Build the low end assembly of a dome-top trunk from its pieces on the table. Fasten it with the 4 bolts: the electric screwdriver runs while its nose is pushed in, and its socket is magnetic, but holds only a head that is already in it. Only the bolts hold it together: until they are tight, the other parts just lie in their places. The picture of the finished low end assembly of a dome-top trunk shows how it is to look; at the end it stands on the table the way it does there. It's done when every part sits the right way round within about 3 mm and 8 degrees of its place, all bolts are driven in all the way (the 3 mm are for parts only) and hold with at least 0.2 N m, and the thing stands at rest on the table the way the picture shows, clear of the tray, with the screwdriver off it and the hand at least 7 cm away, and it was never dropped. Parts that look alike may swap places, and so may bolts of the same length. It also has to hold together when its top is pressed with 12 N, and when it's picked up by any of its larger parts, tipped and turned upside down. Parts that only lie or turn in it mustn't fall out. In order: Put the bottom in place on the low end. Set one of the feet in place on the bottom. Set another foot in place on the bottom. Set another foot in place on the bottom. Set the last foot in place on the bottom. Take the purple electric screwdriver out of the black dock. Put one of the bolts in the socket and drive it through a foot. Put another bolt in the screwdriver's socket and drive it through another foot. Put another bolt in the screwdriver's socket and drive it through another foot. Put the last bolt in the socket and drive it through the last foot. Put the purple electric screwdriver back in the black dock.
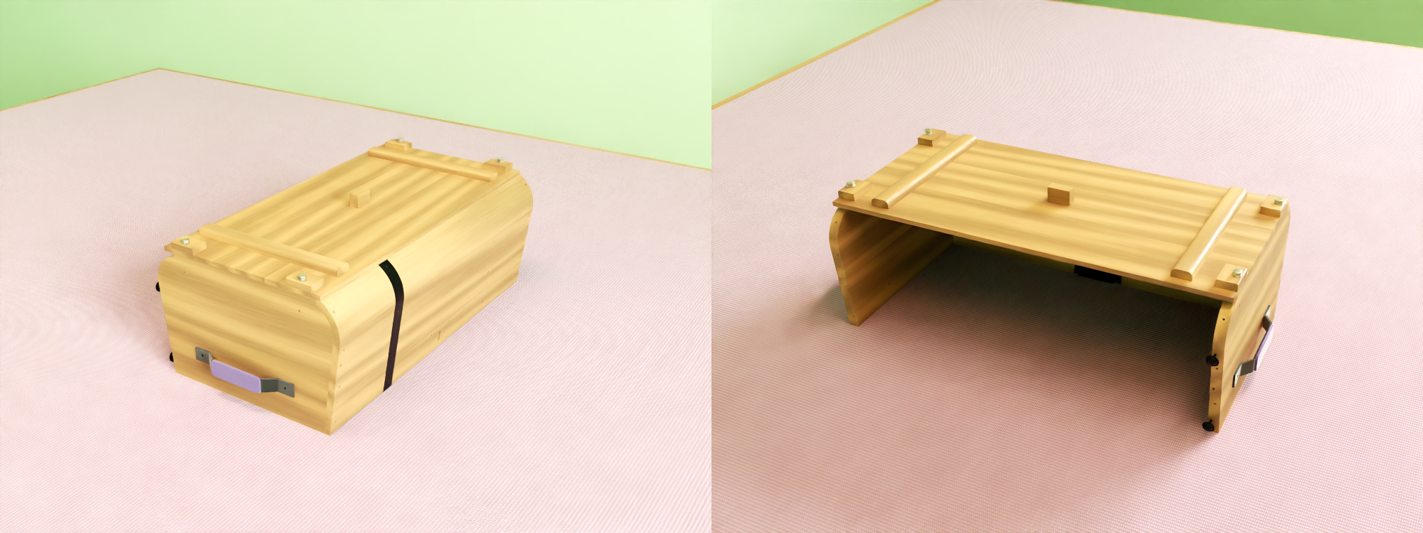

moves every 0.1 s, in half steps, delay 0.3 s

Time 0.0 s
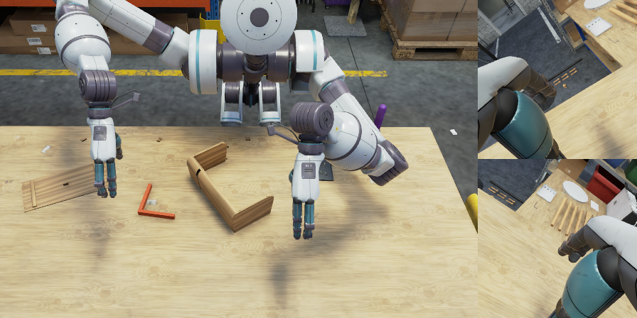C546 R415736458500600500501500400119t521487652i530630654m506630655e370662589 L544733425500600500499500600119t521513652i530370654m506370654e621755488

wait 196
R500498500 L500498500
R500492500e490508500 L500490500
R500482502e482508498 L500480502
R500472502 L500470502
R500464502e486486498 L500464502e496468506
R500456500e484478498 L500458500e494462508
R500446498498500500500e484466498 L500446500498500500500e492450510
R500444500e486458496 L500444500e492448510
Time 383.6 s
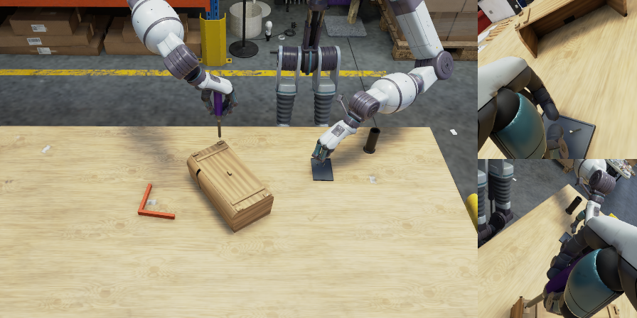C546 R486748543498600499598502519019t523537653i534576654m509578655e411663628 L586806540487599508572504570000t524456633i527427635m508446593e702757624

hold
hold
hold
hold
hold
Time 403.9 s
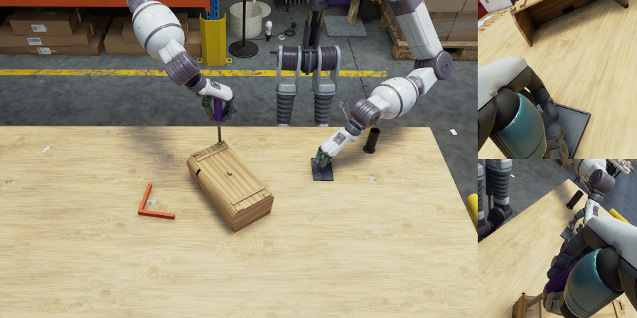C546 R487755543497600499598503517019t523537654i533576654m509577654e412663626 L587811540486599509571503570000t524456633i527427635m508446593e702758625

hold
hold
Rt500516496
hold
hold
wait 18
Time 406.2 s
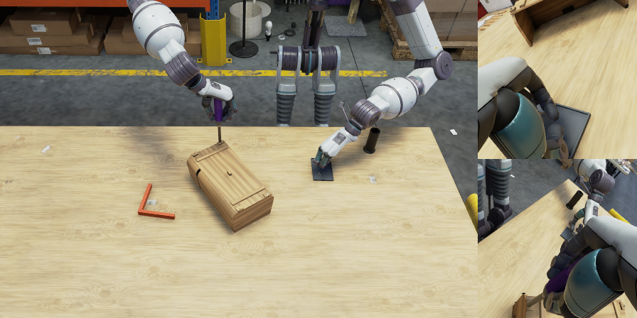C546 R487755543497600499598503517019t523537653i533576654m509577654e412663626 L587811540486599509571503570000t524456633i527427635m508446593e702758625

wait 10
R500504500500500502500t499517495 L500498500500502500500
R506504500500500506500 L500490498500506500500
R514504500500500512500 L500482494500512500500
R524504500500500518500t501516496 L500480476500522500500
R530504499500500524500 L501482456500530500500
R534504499501500528500 L501484440502534500500
R536504499499500528500 L499488438502534500500
R536506499499500528500 L499500448502528502500
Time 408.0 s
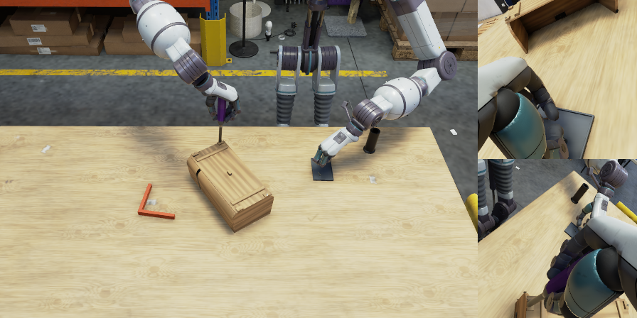C546 R490755543485599499597515517019t522537653i533576654m510578654e413662621 L587807536488599510581504559000t524456633i527427635m508446593e703753616

R536508501499500528500 L499514464502520502500
R534508501501500526500e527484431 L502526482500510500500
R530506499500500524500t501517495 L500526492
R520494498498500518500 L500518500500500500500
R512482502500500510500i499494498
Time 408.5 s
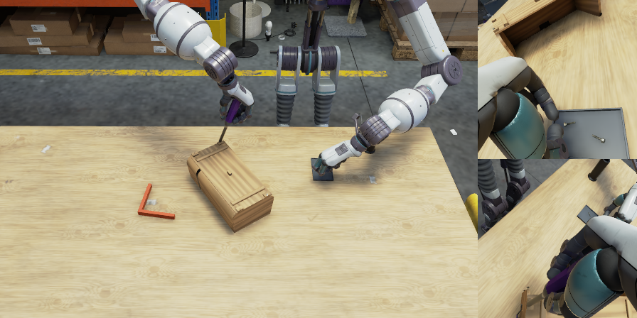C546 R498756543461592499591539517019t522537654i533576655m510578654e418659605 L587809525491599513591503540000t524456633i527427635m508446593e700750602

R506474502500500504500
R504476502500500502500
hold
R502494500 L500502500
hold
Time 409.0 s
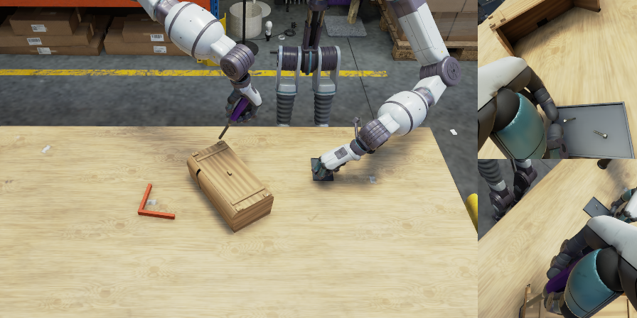C546 R501753543452588499587547517019t522537653i534576654m510578655e421657599 L587811525491599513591503540000t524456633i527427635m508446593e699750602

hold
hold
hold
Rm499491496
hold
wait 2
